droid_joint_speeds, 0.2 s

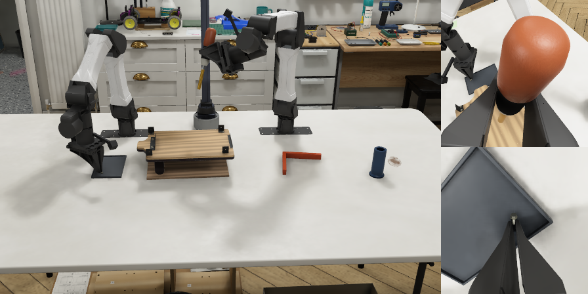R joints -19 11 117 52 89 103, 368 -355 16, 1 2 -100, 85 -53 0, 5. L joints 32 -1 84 68 26 97, 232 -9 363, -29 -87 -39, -81 44 -38, 29. Camera 1876 -40 835, -90 5 -44, 5 100 0

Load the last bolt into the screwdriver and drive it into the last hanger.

[0.00, 0.00, 0.00, -0.01, -0.06, 0.00, 0.94, 0.00, 0.00, 0.00, 0.00, 0.00, 0.00, 0.75]
